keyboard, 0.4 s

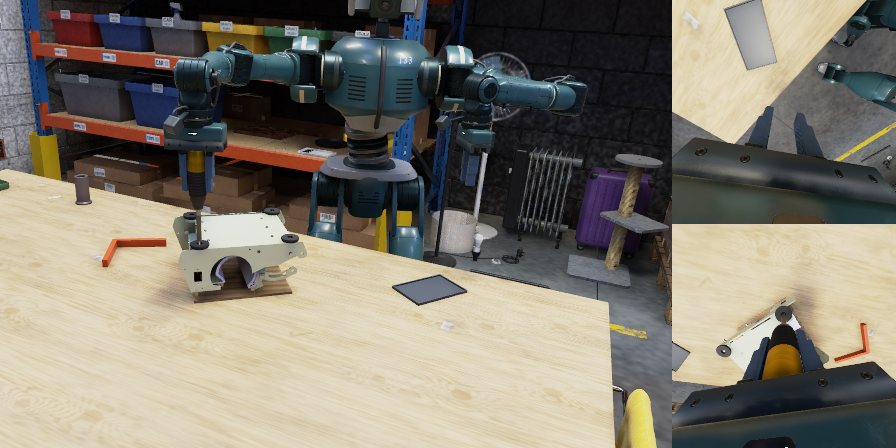R -255 323 1055, 0 100 1, -100 0 1, 35. L 332 336 1270, 0 100 1, -8 0 100, 30. Base. Camera 579, 2 35 94, 100 -6 0

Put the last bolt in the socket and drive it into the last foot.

R> w3 x35
